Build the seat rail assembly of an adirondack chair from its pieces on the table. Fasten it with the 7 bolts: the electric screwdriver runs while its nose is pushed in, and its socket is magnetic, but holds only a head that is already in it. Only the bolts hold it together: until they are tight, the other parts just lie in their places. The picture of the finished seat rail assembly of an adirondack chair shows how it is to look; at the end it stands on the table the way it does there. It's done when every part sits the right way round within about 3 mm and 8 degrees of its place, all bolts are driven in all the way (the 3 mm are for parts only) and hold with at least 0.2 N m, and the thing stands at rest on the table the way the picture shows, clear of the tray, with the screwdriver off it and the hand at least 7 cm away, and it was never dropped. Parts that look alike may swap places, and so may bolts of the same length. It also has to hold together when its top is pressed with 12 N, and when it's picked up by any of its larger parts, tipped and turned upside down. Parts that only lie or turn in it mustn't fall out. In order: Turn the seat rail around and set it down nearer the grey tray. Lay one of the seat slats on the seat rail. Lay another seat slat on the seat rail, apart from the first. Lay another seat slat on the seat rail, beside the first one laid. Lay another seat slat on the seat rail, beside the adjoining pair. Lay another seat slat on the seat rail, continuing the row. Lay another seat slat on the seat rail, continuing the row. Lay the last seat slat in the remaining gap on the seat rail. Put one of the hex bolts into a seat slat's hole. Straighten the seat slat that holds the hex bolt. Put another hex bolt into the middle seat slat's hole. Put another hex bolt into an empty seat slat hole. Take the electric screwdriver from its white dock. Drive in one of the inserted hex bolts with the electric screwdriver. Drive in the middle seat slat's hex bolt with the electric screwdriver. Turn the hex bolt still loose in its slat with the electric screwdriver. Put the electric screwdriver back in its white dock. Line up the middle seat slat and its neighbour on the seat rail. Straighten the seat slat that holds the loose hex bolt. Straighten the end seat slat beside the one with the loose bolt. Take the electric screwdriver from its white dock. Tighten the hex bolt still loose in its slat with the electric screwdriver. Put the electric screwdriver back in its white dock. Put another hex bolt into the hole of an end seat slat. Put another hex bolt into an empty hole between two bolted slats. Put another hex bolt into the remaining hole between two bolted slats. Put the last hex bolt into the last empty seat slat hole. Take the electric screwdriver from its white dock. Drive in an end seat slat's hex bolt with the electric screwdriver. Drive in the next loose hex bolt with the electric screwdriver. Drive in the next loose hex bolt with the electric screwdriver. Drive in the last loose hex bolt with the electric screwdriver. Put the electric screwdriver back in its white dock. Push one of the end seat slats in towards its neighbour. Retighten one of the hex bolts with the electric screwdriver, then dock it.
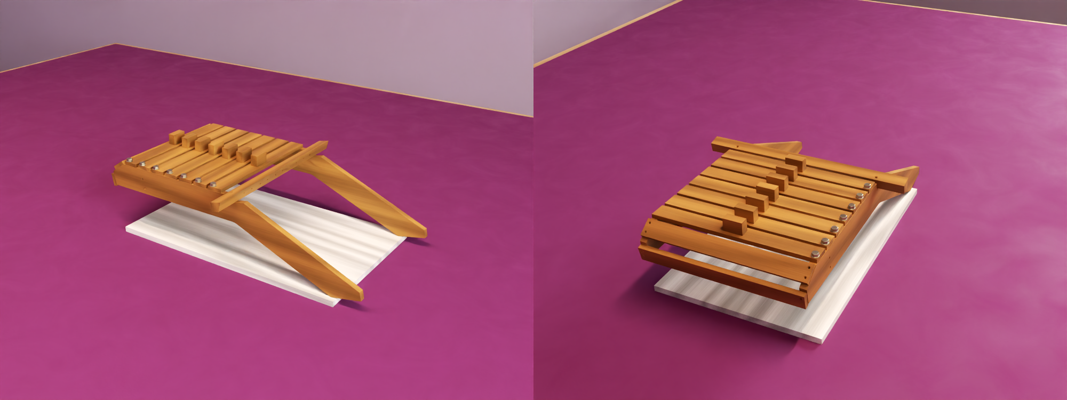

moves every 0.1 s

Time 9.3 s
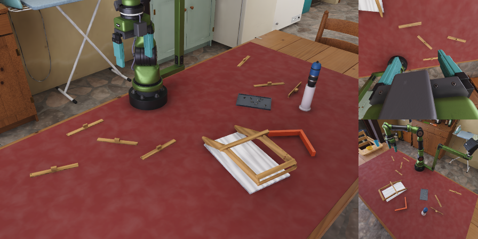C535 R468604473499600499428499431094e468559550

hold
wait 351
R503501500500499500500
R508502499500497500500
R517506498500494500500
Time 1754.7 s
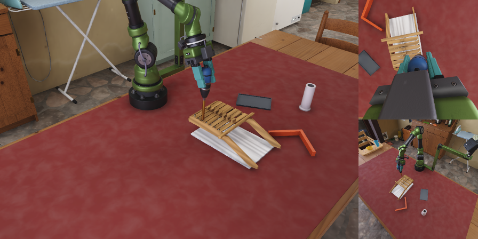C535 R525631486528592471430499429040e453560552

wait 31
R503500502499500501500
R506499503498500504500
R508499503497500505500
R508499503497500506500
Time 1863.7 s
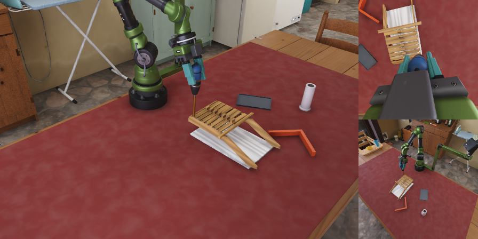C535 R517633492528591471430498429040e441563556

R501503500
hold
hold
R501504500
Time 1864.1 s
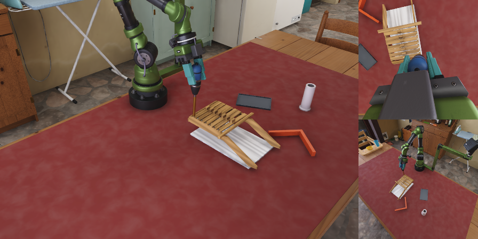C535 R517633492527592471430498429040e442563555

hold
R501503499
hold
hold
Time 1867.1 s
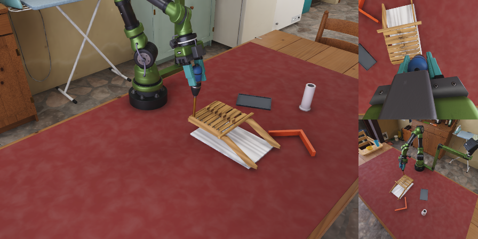C535 R518633492527592471430498428040e443563555

hold
R501503500
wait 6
R500503499
hold
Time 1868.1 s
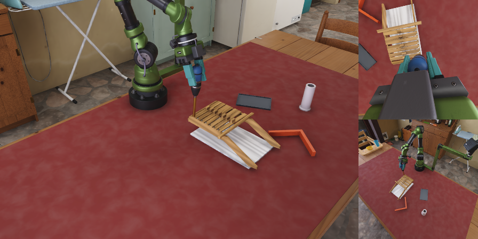C535 R518634492527592471430498429040e443563555

hold
hold
R501503499
hold
hold
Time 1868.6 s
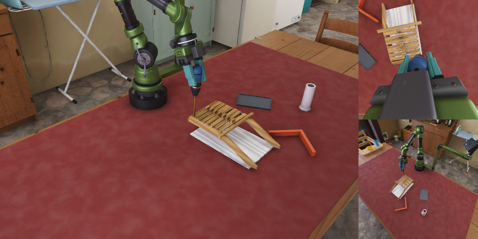C535 R518634492527592471430498428040e443563555

R500501500
R498499501
R498499501e492503499
R498500501
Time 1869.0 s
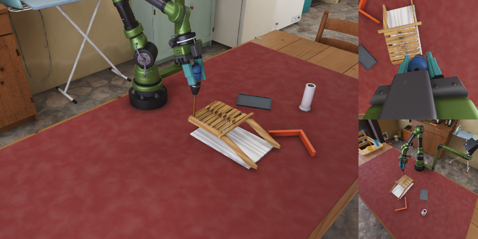C535 R517633492528591470430498428040e441563555

R499501500
hold
hold
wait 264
R500501499
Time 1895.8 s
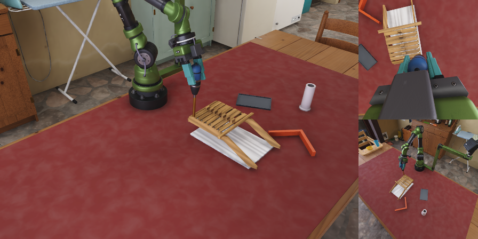C535 R517633492528591470430498429040e440564555

R502500498502500501500
R504500495503500503500
R507501493504500505500
R509501490506500507500
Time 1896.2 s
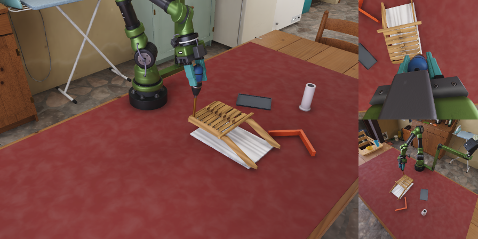C535 R519633491524594475430499428040e446562553

R511503488508500509500
R512504487509500510500
R513505487509500511500
R514506487509500511500
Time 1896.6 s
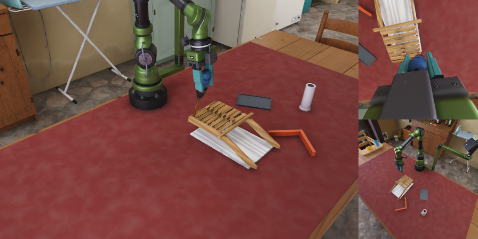C535 R523634486512598487430499428040e471559551

R513506487509500510500
R511506488508500509500
R509504489506500507500
R507500491504500505500
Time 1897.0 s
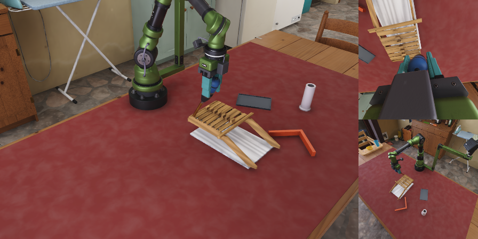C535 R528637481496600503430499428040e495564547

R504496495
R500491501497500498500
R496485507493499494500
R495480513491499490500
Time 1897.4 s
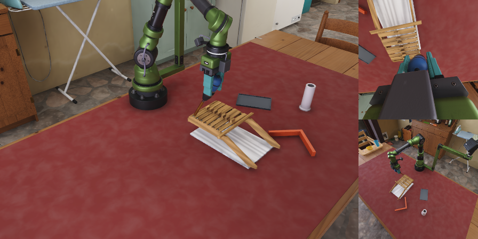C535 R529634481498600499431498428040e492563548

R500477518490498489500
R510475520491496490500
R523475521493494492500
R536477522496493495500
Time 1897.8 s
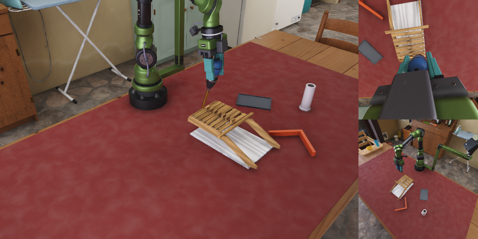C535 R533624489514598486435498424040e470559551

R545480523497492496500
R549484524498491497500
R550487524498491497500
R552489525498491496500
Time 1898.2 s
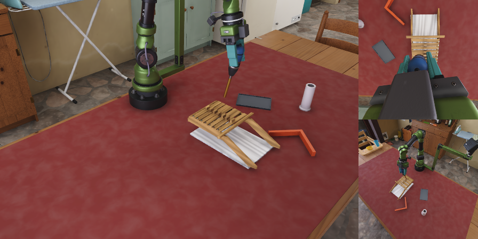C535 R553617499520597485444498417040e479559553

R552491526498491496500
R550493525498492496500e525506501
R548495524498492496500
R546496523498492496500
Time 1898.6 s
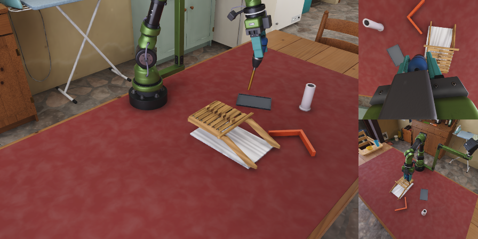C535 R575614509527595485455498411040e490562554

R547498525498491496500
R548500525499491495500
R549501524499491495500
R548502522498492496500
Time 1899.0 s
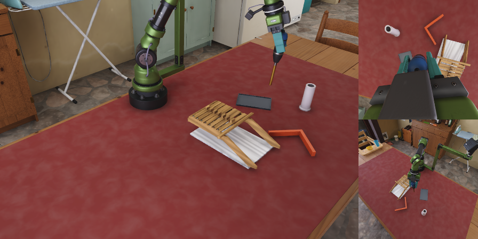C535 R595614520534593487467499406040e503567555

R548503521498492496500
R549505522499492495500
R550507524499491495500
R550509523499491495500
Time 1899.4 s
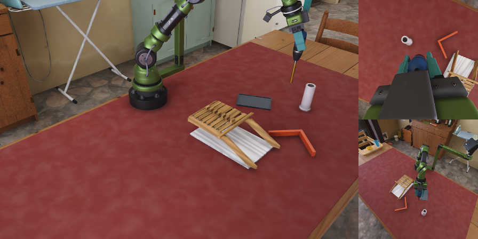C535 R616617530541591490479498402040e519577555

R547510521499492495500
R542511520500493496500
R534510516500494497500
R522507511500496497500
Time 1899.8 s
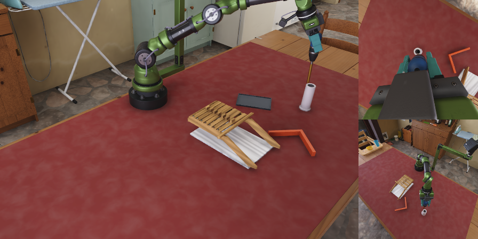C535 R634622539546588494489499401040e535597552

R511504506e515531491
R504500503500499499500
hold
R500498500
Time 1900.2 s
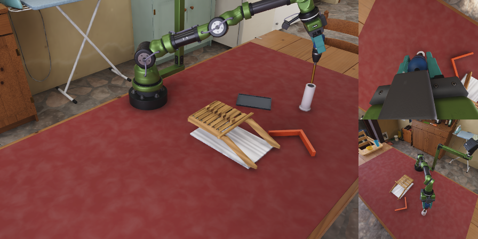C535 R637623541548588495491499400040e539605550

hold
hold
R500499500499500500500
hold
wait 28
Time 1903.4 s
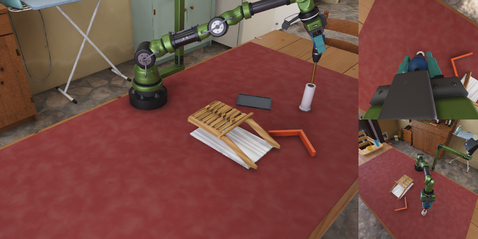C535 R637623541548588494491498400040e539605550

R500500499e499497501
R501503499e495488505
R501510500
R501517500500500501500
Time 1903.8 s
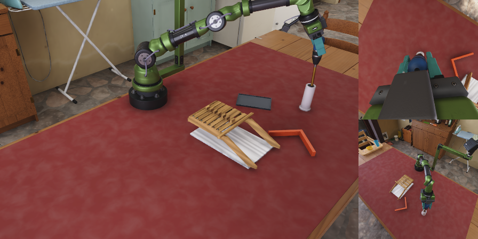C535 R637626540548588494491498400040e537600552

R502523501500500503500
R503529500500500504500
R503532499500500504500
R504532499501500504500
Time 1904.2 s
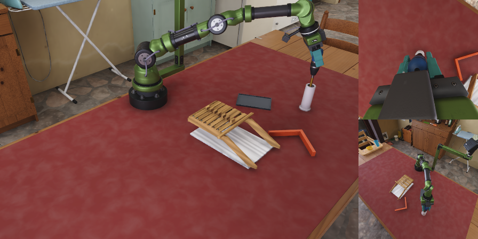C535 R639639540543590494491498400040e538603552

R504528500501500503500
R504524500500500502500
R504517501
R502514500500500501500
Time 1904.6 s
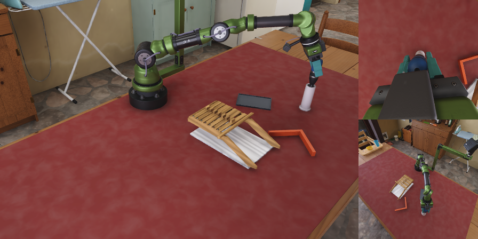C535 R641648540541591495491498400040e541610552

R500509500
R500508499
R500505500
R500505499
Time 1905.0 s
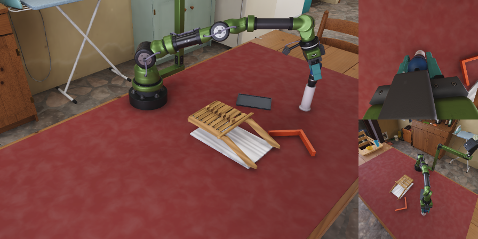C535 R640652540540592495492498400040e541610552

R501503499
hold
hold
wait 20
R502502499499500499524
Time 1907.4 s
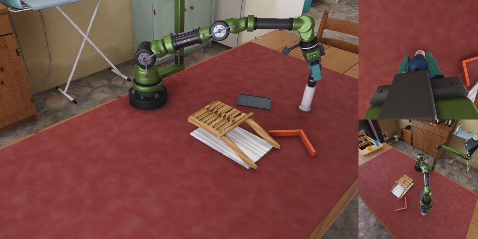C535 R640652540539592495492499400040e541609552

hold
hold
hold
hold
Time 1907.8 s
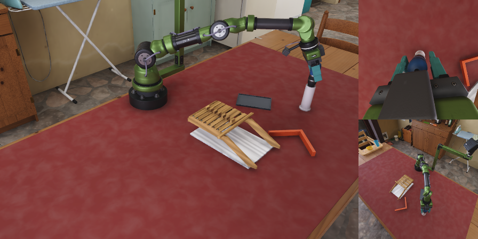C535 R640653540540592495492498400060e541609552

hold
R500500500
R498496500
R496493500
